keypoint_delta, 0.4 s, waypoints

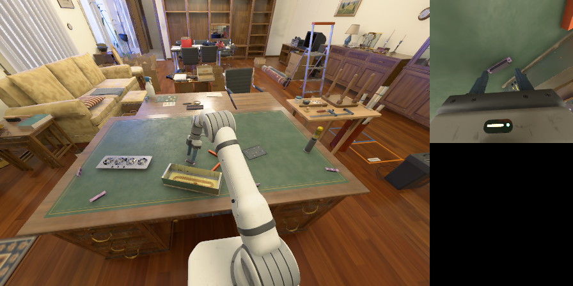R -150 662 623, -24 89 -38, 54 -20 -82, 60. Base. Camera 709, 0 66 75, 100 0 0

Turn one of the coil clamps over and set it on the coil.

R487493473559515540487518536
